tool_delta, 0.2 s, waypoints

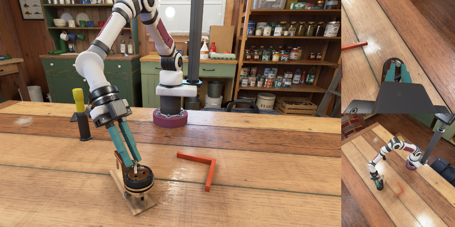R -85 267 370, 43 82 -38, -66 0 -75, 13. Camera 395, 0 38 93, 100 -1 0

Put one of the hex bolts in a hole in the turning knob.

R498500503500500501487
